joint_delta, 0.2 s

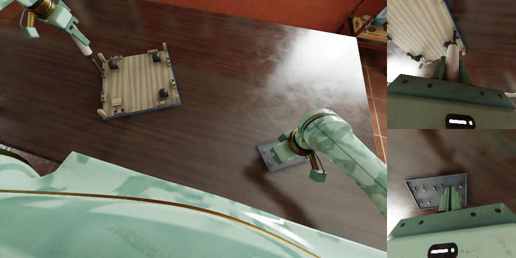R joints 34 42 -52 120 89 -123 61, 366 -202 791, 0 0 -100, -64 77 0, 3. L joints 55 71 -40 79 106 -93 19, 526 540 942, 30 -6 -95, 17 99 0, 30. Torso joints 309. Base. Camera 137 18 1323, 42 13 -90, 29 -96 0

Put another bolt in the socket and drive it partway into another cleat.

R500500500500500500500503 L496505500508501501504470
